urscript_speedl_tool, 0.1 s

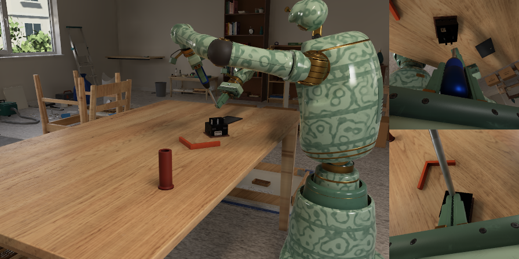R 108 292 1584, -58 65 -48, -63 1 77, 2. L 35 161 1524, 40 85 34, -14 -31 94, 34. Base. Camera 427, 0 25 97, 100 0 0

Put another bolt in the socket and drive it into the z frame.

speedl(in_tool([-0.020, -0.001, -0.002, 0.00, 0.00, 0.00]), a=5) # right
rq_move(247) # right
speedl(in_tool([0.000, 0.000, 0.000, 0.00, 0.00, 0.00]), a=5) # left
rq_move(255) # left
set_base([0.000, 0.000, 0.00])
